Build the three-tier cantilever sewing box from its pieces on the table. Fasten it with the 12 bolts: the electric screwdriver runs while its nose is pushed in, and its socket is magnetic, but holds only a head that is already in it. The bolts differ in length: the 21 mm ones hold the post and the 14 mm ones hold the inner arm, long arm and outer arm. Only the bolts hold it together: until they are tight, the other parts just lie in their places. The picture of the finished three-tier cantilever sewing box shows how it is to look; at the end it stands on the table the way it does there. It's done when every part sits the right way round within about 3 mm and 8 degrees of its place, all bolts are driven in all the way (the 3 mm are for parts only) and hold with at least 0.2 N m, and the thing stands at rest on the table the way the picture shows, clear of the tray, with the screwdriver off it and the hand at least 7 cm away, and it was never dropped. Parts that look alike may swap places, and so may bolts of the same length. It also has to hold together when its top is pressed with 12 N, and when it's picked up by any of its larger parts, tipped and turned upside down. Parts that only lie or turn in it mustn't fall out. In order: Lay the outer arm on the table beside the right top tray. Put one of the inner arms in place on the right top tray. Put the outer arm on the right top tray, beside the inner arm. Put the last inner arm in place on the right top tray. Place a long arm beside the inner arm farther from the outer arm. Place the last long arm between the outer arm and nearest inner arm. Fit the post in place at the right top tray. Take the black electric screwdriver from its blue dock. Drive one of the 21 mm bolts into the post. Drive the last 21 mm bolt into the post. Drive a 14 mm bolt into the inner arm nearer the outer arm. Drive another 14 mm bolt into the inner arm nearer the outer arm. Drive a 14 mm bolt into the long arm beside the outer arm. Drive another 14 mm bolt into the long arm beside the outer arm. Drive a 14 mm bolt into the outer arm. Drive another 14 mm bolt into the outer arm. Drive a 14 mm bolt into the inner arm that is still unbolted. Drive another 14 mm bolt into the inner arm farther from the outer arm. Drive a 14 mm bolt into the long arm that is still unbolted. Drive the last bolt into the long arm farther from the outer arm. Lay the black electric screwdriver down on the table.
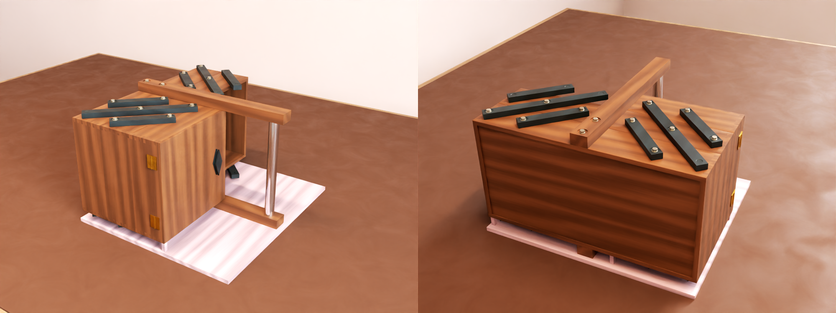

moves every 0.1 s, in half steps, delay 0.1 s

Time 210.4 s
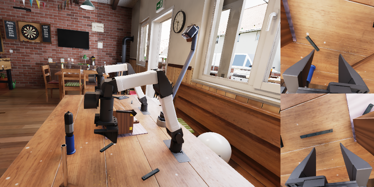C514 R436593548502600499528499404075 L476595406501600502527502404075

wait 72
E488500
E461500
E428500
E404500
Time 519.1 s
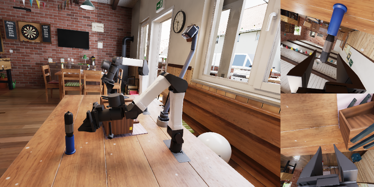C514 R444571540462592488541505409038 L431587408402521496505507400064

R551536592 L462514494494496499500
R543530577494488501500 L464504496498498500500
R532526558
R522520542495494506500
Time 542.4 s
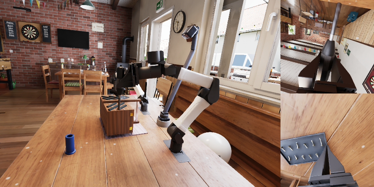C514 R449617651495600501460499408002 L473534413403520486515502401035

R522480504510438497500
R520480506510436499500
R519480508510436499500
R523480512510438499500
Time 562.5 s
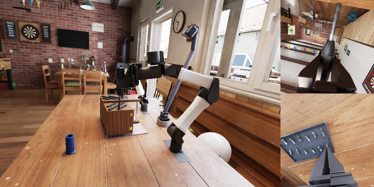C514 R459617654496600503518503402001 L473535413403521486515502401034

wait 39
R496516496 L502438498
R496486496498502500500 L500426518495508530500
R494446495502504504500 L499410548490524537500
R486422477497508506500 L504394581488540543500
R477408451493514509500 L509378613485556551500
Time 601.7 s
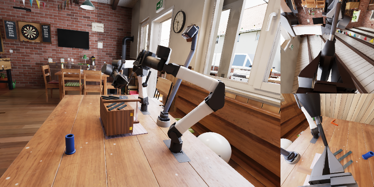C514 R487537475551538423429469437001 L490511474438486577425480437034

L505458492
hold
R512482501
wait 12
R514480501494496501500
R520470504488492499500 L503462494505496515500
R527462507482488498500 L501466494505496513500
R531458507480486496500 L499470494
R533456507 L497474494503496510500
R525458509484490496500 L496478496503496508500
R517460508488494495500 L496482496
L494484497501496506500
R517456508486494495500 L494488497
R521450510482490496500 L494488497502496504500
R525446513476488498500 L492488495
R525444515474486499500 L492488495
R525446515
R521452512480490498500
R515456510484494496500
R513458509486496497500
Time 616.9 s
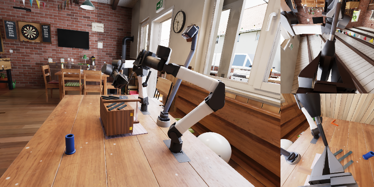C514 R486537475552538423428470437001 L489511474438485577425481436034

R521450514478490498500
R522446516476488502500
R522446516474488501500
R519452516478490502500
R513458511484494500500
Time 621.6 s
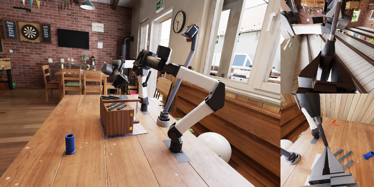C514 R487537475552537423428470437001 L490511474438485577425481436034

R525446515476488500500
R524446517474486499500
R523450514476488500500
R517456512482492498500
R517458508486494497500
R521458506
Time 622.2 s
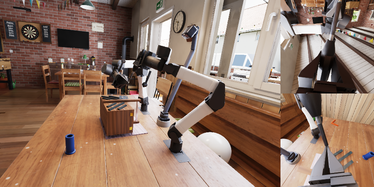C514 R487537475552538423429469437001 L490511474438485577425481436034

R526458505486492497500
hold
R526458505486492497500
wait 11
L492492495
R527446509480490496500 L488508495498496498500
R533432513474488495500 L482528496497494490500
R542416520468484495500 L476550498494494483500
R552400523463478492500 L470572499490492475500
R560388528457474492500 L466590499489492469500
R567378531453472489500 L466602497487492465500
R569374533453470489500 L468604497488492463500
L468604495
hold
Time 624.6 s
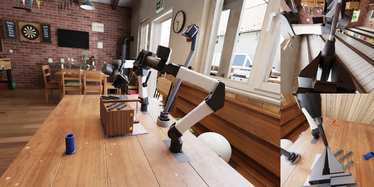C514 R487536475552536422428469438001 L489512475438487577425481437034

R565380533455472491500 L468598495487492467500
R550408525466478495500 L479558494494492481500
R531444515480488498500 L495506491500494500500
R515472510492496501500 L505470490505496513500
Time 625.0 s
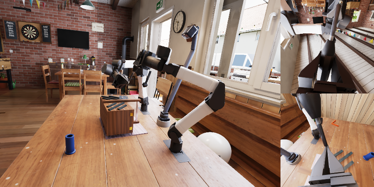C514 R487536475552536423429469437001 L489512475438486577425482437034

R503492506500500504500 L511444491506496521500
R496504504503504506500 L511436491508496525500
R492510501505506509500 L507434489507494527500
R490512501505506509500 L507432489
R492512501505506509500 L507432487
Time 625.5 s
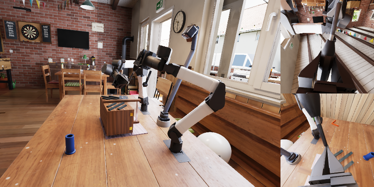C514 R487537476552538423429469437001 L490510474439484577425482437034

R494508499
hold
hold
hold
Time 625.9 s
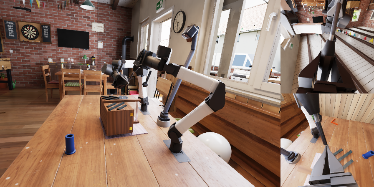C514 R486538475550540423428469437001 L490510474438484577425481436034

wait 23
R498502502
R494514503498500504500
R485534507494496501500
R472562517497498508500
R455590532503502514500
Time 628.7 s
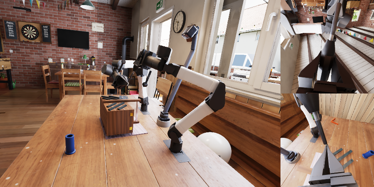C514 R485540476550540423429469437001 L490510474438484577425481436034

R439592552505506527500
R428584573504510541500
R421578589507510553500
R419578604511510555500
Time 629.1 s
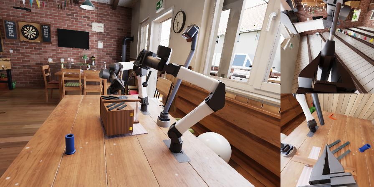C514 R476550484541546421429461441001 L490510474438484577425481436034

R424574613515508556500
R432572620517504554500
R441570625519500554500
R447568629523496553500
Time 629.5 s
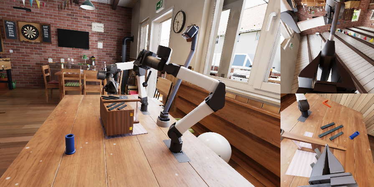C514 R463560498524557422435450443001 L490510474438484577425481436034

R452574634525494547500
R454582636528490541500
R462584639531488535500
R470584642531484533500
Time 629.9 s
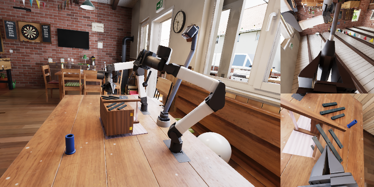C514 R453568516510568427445443439001 L490510474438484577425481436034

R472578644533482531500
R471572648533478533500
R473568650533476531500
R479564651533474529500
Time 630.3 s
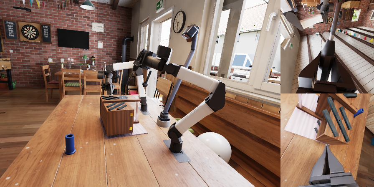C514 R448576535501577436456443430001 L490510474438484577425481436034

R483562649533472527500
R487560649534470525500
R491556650534468523500
R493552652532466521500
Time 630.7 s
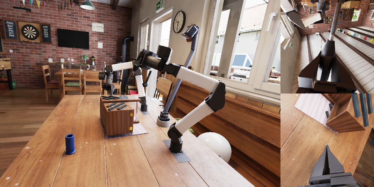C514 R445584554496585447468449420001 L490510474438484577425481436034

R490552656532464521500
R488552660534464521500
R490554660534464521500
R496554660534462518500
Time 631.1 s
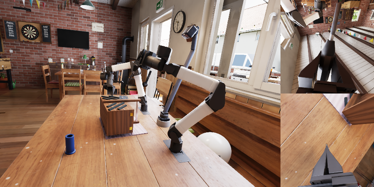C514 R444590575494590458481457412000 L490510474438484577425481436034

R500552661535462516500
R502550665533462515500
R503548667533462513500
R505546669533462513500
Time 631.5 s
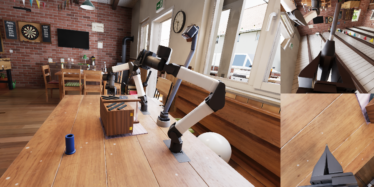C514 R446597595494595468494468406000 L490510474438484577425481436034

R507544672533460511500
R509542672533460509500
R513538670533462507500
R517536671534462505500
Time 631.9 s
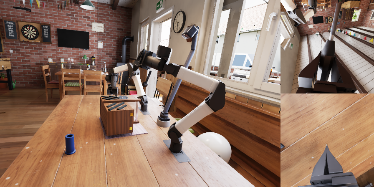C514 R448602616493598479507479402000 L490510474438484577425481436034

R523534669534464503500
R527534670534464501500
R531534668534466499500
R534536664532468497500
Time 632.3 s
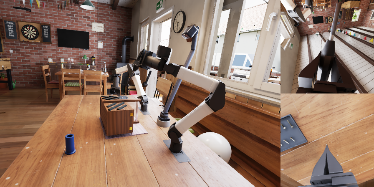C514 R453606636494599491519492402000 L490510474438484577425481436034

R538544644528472497500
R538554620523478494500
R533560588
R522560559511490495500
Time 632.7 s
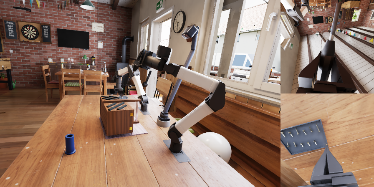C514 R459611653496600500526502404000 L490510474438484577425481436034

R515560532
R511556511500496496500
R508546505498496496500
hold
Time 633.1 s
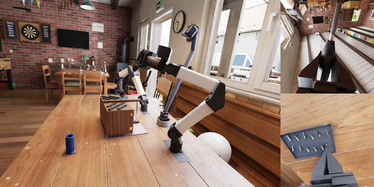C514 R460616656497600503528503404000 L490510474438484577425481436034

R506528505
hold
hold
hold
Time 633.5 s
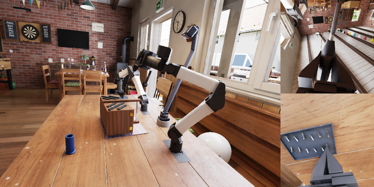C514 R460617657496600503528504404000 L490510474438484577425481436034

hold
hold
hold
hold
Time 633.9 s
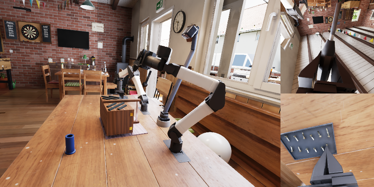C514 R460617657496600503529504404000 L490510474438484577425481436034

hold
hold
hold
hold
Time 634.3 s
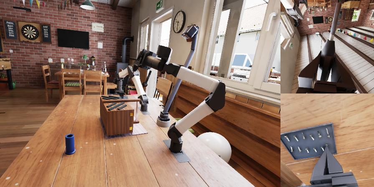C514 R460617657496600503529504404000 L490510474438484577425481436034

hold
hold
hold
hold
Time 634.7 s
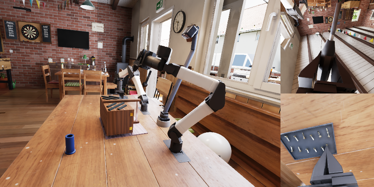C514 R460617657496600503529504404000 L490510474438484577425481436034

hold
hold
R508524499496498496514
R508524499496498496508
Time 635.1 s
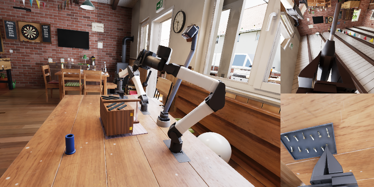C514 R460617657496600503529504404000 L490510474438484577425481436034

hold
hold
R508524499496498496503
hold
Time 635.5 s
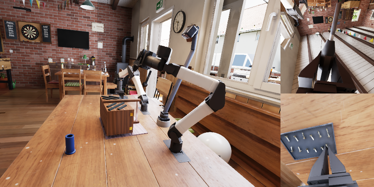C514 R460617657496600503529504404008 L490510474438484577425481436034

R506514501500500498500
R496490500504502500500
R488474499508502505500
R482468496507502509500
R480466496509504511500
R478462496
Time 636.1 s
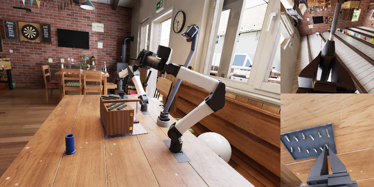C514 R459616656495600503529505404008 L490510474438484577425481436034

R478462496509502511514
hold
hold
hold
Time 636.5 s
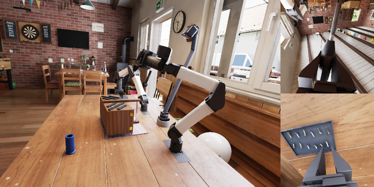C514 R457614656493600505528507404022 L490510474438484577425481436034

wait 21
R490482499505502507487
hold
hold
hold
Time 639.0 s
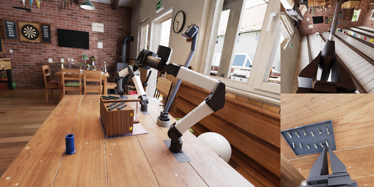C514 R457614656493600506528507404008 L490510474438484577425481436034

R492484497
R496504498500500500500
R502524496494500495500
R505532494493500493500
R507534495491500493500
R505536492
R505532492493500493500
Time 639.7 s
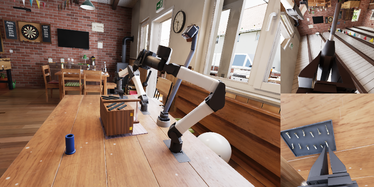C514 R458616656495600504528505404008 L490510474438484577425481436034

hold
hold
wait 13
R502516496494500495503
R502516496494500495503
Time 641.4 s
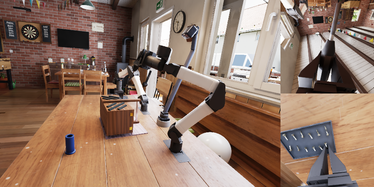C514 R458617656496600503528505404009 L490510474438484577425481436034

R500516496494500495491
hold
R500516498
R500516498
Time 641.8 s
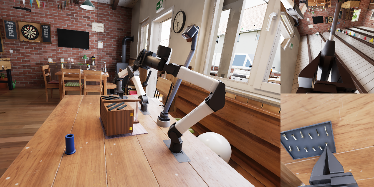C514 R458617656496600503528504404001 L490510474438484577425481436034

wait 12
R500510496496500498500
R498472496500502502500
R497434492502504504500
R489414471497510508500
R478402443493516509500
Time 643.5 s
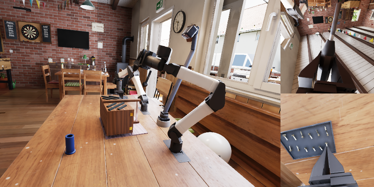C514 R459616655497600502528503404001 L490510474438484577425481436034

R470408402483522510500
R468426362475526508500
R464442336467530505500
R467452326464532502500
